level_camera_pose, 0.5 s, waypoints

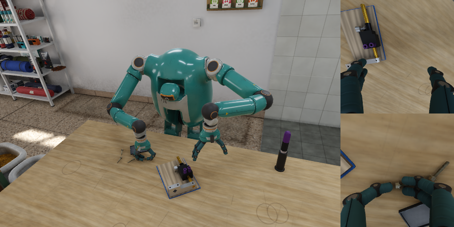R -221 904 970, 0 100 0, -97 0 22, 17, tips 0 -17 129, 12 16 131, -12 17 130. L 121 733 795, 0 100 0, 99 0 13, 126, tips 0 76 145, 12 -74 147, -12 -74 147. Base. Camera 906, -5 53 85, 100 9 0
R445726492500600500403500522017t500500500i500500500m500500500 L530683449500600500599500513126t500500500i500500500m500500500 B500500500

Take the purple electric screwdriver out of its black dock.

R444722492500600500401500516017 L530673449500600500599500513098t500482499i500519500m500520499
